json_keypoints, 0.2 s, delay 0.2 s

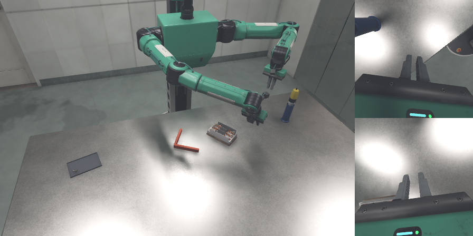R 652 198 113, -27 40 -87, 81 59 2, 20. L 434 401 153, 0 0 -100, -81 -58 1, 11. Base. Camera 1457 -415 943, -74 19 -65, 25 97 -1
{"right": {"points": [684.6, 149.9, 218.3, 636.1, 186.5, 112.9, 668.1, 210.1, 113.8]}, "left": {"points": [434.8, 401.4, 272.6, 421.8, 392.0, 152.7, 446.9, 409.9, 152.6]}, "base": [0.0, 0.0, 0.000]}

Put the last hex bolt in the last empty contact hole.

{"right": {"points": [685.3, 124.0, 218.1, 635.5, 156.3, 111.9, 668.2, 179.1, 111.0]}, "left": {"points": [434.9, 400.9, 272.7, 421.9, 391.8, 152.8, 446.9, 409.6, 152.6]}, "base": [0.0, 0.2, 0.000]}
